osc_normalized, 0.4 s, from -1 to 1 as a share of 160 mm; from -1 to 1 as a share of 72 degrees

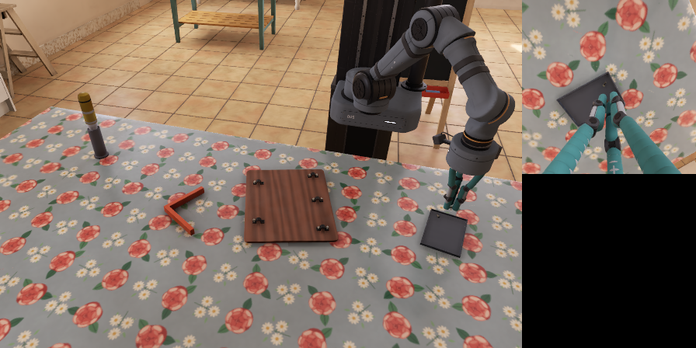R 490 288 61, -6 0 -100, -100 -6 6, 9. Base. Camera 1396 59 766, -76 -25 -60, -31 95 -1

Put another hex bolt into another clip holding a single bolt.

[0.001, 0.001, 0.039, 0.000, 0.000, 0.000, 0.88, 0.000, 0.000, 0.000]
